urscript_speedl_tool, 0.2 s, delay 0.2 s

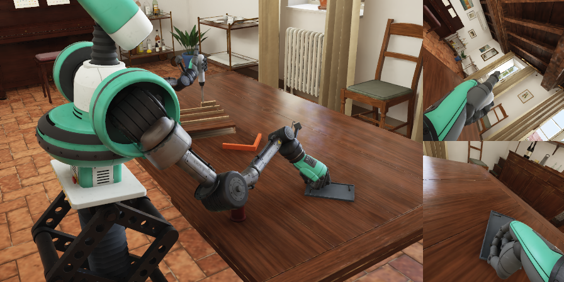R 309 709 1165, 10 97 23, 88 2 -48, 0, tips 18 41 105, 19 54 106, 7 45 63, -10 43 56, -22 42 51. L -20 432 1881, 91 -24 34, 37 11 -92, 0, tips 69 -94 79, 21 -34 76, 5 -28 65, -11 -27 62, -27 -31 68. Base. Camera 706, -2 41 91, 100 4 0

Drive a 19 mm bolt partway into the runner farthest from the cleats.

speedl(in_tool([-0.003, -0.001, 0.000, 0.00, 0.00, 0.00]), a=5) # right
rq_move(255) # right
set_thumb([0.000, 0.000, 0.000]) # right
set_index([0.000, 0.000, 0.000]) # right
set_middle([0.000, 0.000, 0.000]) # right
set_ring([0.000, 0.000, 0.000]) # right
set_little([0.000, 0.000, 0.000]) # right
speedl(in_tool([0.000, 0.000, 0.000, 0.00, 0.00, 0.00]), a=5) # left
rq_move(255) # left
set_thumb([0.000, 0.000, 0.000]) # left
set_index([0.000, 0.000, 0.000]) # left
set_middle([0.000, 0.000, 0.000]) # left
set_ring([0.000, 0.000, 0.000]) # left
set_little([0.000, 0.000, 0.000]) # left
set_base([0.000, 0.000, 0.00])
